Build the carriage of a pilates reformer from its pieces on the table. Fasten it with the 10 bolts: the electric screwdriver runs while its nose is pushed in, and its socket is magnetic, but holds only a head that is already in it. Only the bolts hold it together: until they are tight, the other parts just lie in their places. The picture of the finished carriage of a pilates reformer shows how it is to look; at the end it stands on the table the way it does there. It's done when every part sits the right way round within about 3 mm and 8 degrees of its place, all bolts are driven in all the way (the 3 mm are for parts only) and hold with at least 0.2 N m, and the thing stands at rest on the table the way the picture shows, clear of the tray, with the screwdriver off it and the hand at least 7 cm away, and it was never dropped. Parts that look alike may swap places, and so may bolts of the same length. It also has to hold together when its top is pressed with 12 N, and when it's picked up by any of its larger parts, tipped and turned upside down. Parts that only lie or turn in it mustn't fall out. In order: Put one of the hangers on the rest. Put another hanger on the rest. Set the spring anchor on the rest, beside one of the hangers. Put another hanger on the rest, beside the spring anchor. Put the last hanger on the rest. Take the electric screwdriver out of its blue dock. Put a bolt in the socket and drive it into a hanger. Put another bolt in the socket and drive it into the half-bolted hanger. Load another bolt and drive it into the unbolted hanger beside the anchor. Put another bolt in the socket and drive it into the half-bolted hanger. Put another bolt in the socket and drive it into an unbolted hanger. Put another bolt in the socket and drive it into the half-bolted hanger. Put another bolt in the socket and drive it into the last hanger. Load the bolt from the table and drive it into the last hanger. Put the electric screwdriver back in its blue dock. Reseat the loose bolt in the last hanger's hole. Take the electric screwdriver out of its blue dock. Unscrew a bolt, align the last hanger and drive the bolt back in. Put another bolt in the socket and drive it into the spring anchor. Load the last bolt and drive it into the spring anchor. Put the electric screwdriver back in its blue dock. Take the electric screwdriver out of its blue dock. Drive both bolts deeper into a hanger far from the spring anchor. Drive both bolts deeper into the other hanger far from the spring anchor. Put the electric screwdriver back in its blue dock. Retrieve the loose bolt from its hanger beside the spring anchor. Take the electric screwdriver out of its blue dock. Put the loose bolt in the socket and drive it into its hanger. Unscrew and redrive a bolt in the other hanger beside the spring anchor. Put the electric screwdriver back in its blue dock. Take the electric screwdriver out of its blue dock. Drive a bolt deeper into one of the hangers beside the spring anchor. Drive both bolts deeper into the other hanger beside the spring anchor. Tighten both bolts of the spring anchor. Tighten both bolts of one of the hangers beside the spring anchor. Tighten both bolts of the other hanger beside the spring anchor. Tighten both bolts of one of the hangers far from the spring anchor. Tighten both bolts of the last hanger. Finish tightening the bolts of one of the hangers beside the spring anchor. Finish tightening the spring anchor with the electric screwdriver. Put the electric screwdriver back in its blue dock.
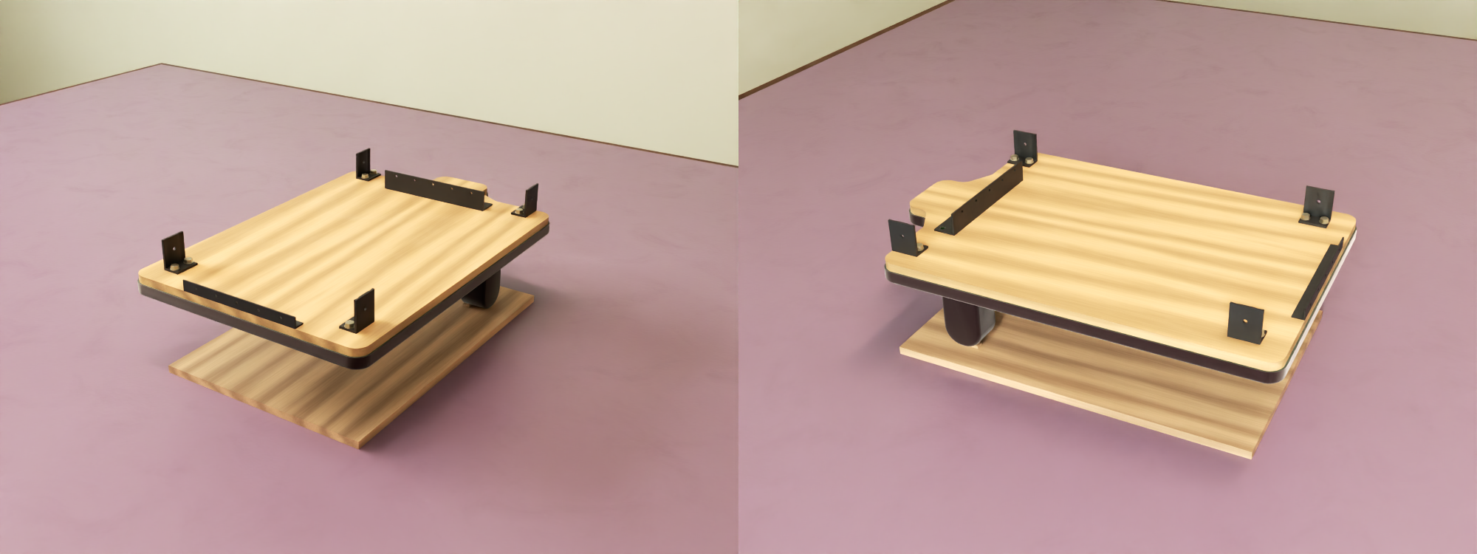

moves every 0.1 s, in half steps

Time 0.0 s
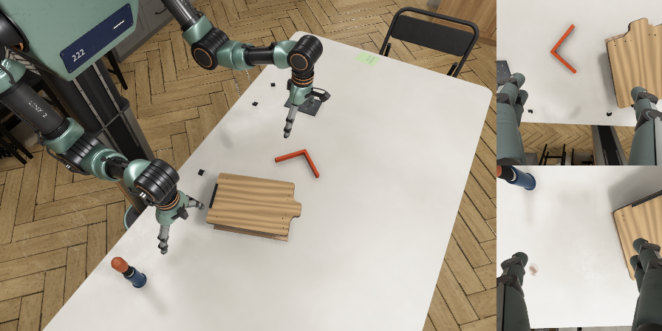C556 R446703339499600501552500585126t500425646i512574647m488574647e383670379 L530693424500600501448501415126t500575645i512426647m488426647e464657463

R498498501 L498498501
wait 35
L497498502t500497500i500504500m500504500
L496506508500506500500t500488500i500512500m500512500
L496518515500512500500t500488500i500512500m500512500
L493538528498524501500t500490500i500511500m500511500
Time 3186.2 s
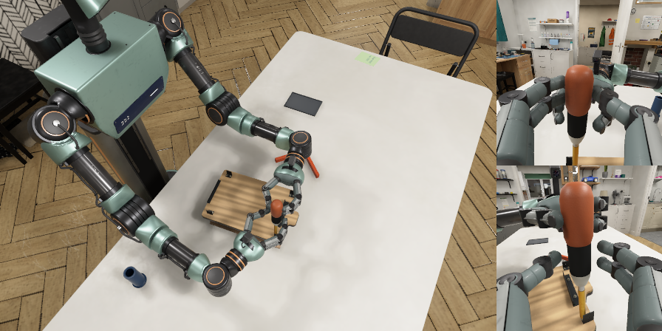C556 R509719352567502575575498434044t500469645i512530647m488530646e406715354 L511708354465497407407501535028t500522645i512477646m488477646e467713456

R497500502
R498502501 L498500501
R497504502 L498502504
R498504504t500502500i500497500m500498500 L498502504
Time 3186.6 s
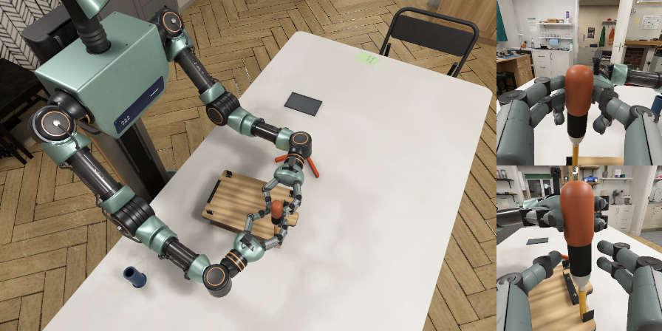C556 R509720351566502575575498434044t500469645i512530647m488530646e406715354 L511708354464497407407501536028t500522645i512477646m488477646e467713455

Rt500504500i500495500m500495500 L497502502
R500500503t500504500i500495500 L498500501
Rt500504500i500495500m500495500
Rt500504500i500495500m500495500
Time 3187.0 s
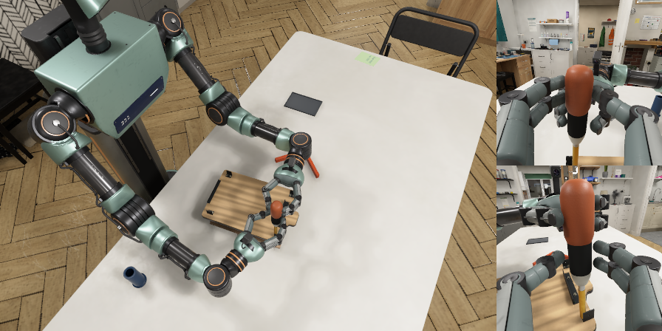C556 R509721352566502575575498434034t500474645i512524647m488525646e406715354 L511709354464497407407501536028t500522645i512477646m488477646e467713455

Rt500504500i500495500m500495500 L498500504
Rt500504500i500495500m500495500
Rt500504500i500500499m500501500
Rt500504501i500501500m500501500 L498500501
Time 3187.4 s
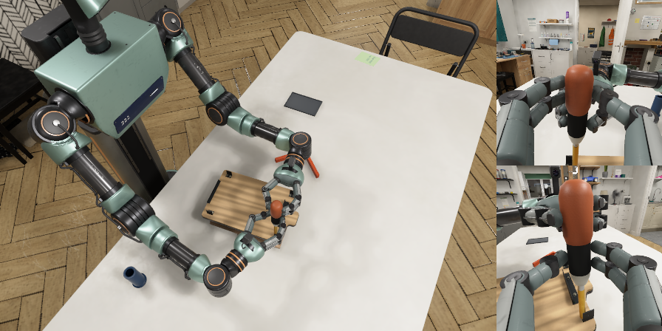C556 R509721352566502575575498434028t500478645i512522647m488522647e406715354 L511709354464497407407501536028t500522645i512477646m488477646e467713456

Rt500509497i500491497m500492497
Rt500520491i500480493m500481493
Rt500530483i500471488m500472489
Rt500530483i500472488
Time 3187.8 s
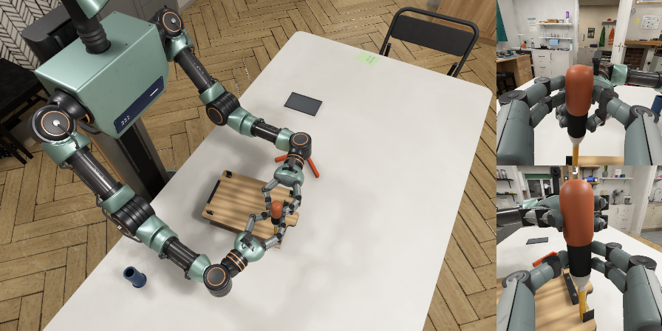C556 R509721352566502575575498434023t500480644i512520646m488520646e406715354 L511709354464497407407501536028t500522645i512477645m488477646e467713455

Rt500530483i500472488
Rt500530484
hold
hold
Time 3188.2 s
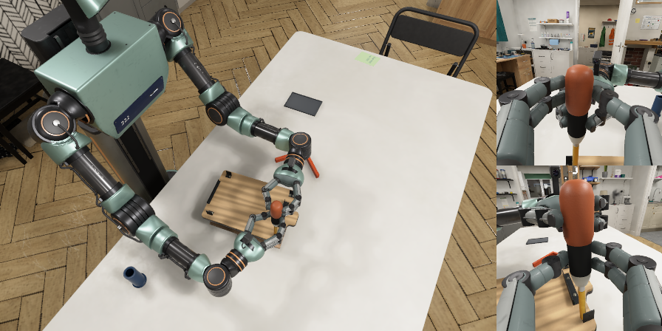C556 R509721352567502575575498433023t500481644i512520646m488520646e406715354 L511709354465497407406501535028t500522645i512477645m488478646e467713456

hold
hold
hold
hold
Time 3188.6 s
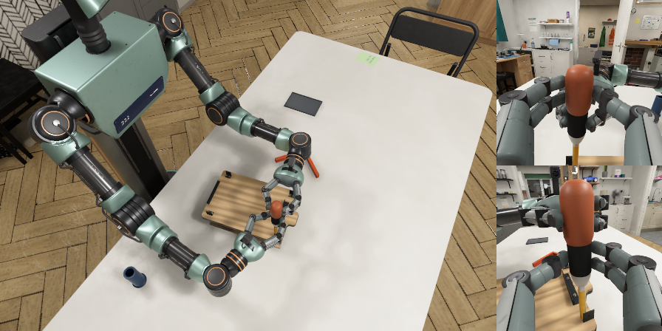C556 R509721352567502575575498433023t500481644i512520646m488520646e406715354 L511709354465497407406501535028t500522645i512477645m488478646e467713455

hold
hold
hold
hold
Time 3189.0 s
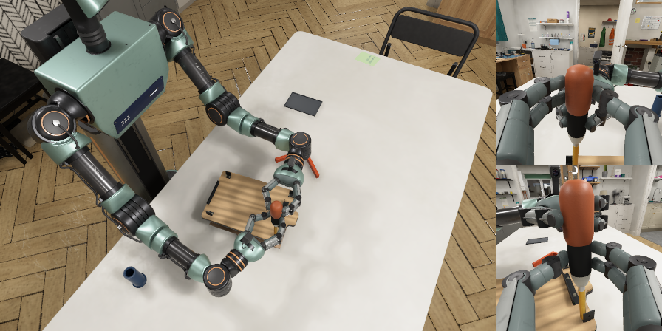C556 R509721352567502575575498433023t500481644i512520646m488520646e406715354 L511709354465497407406501535028t500522645i512477645m488477646e467713455

hold
hold
hold
hold
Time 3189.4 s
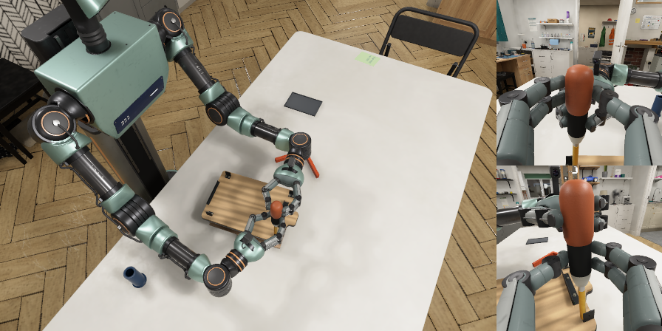C556 R509721352567502575575498433023t500481644i512520646m488520646e406715354 L511709354465497406406501535028t500522645i512477645m488478646e467713456

hold
hold
hold
hold
